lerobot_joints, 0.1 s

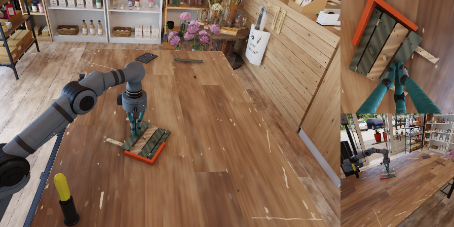R joints -30 -13 59 38 -31 100 -124, 561 421 34, 1 0 -100, -69 -73 -1, 10. Torso joints 584. Base. Camera 593 -464 802, 11 79 -60, 99 -9 6
{"j1.pos": -30.1, "j2.pos": -13.0, "j3.pos": 58.6, "j4.pos": 38.0, "j5.pos": -30.9, "j6.pos": 100.0, "j7.pos": -124.4, "grip.pos": 8, "t1.pos": 584.1, "forward.pos": 0.0, "left.pos": 0.0, "turn_left.pos": 0.0}

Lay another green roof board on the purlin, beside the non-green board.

{"j1.pos": -30.1, "j2.pos": -12.9, "j3.pos": 58.9, "j4.pos": 37.8, "j5.pos": -30.8, "j6.pos": 99.8, "j7.pos": -124.4, "grip.pos": 6, "t1.pos": 584.1, "forward.pos": 0.0, "left.pos": 0.0, "turn_left.pos": 0.0}
